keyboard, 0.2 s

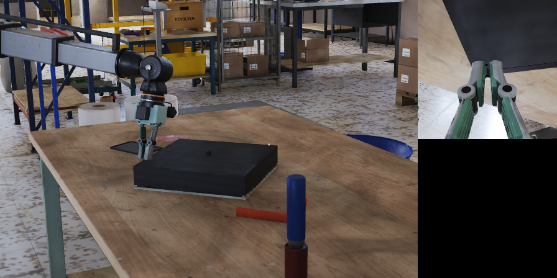R -181 493 1789, -16 97 -20, 86 3 -51, 6. Base. Camera 583, -1 25 97, 100 2 0

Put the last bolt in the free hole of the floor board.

> f1 w1 x5
